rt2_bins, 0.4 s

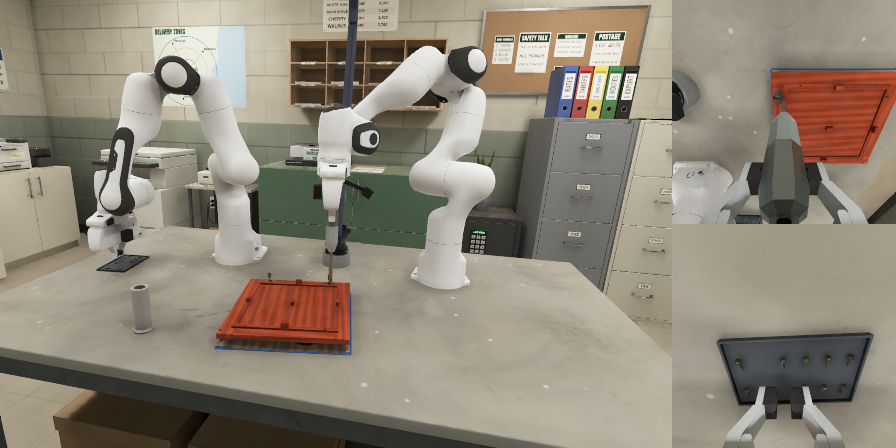R 225 -709 45, 0 0 -100, -100 -7 0, 11. L 276 41 246, 0 0 -100, 98 18 0, 34. Camera 1290 263 494, -95 -20 -25, -21 98 3

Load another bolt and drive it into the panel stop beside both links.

0 128 128 128 128 128 128 219 128 128 121 128 128 128 255
